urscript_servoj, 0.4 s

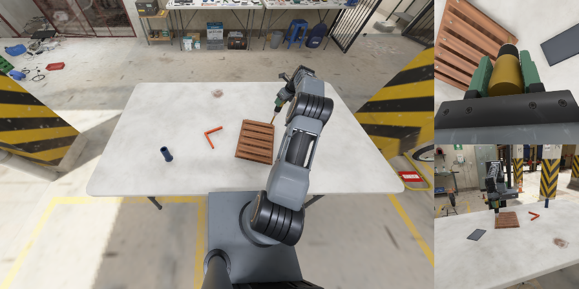R joints 23 55 53 13 62 124, 662 -220 217, 22 11 -97, 47 -88 1, 38. Torso joints 519. Base. Camera 10 164 774, 55 -2 -83, -3 -100 0
servoj([0.4095, 0.9653, 0.9286, 0.2233, 1.0818, 2.1598])
rq_move(153)
set_torso([0.519])
set_base([0.000, 0.000, 0.0000])

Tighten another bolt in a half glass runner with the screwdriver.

servoj([0.4095, 0.9742, 0.9240, 0.2234, 1.0821, 2.1596])
rq_move(180)
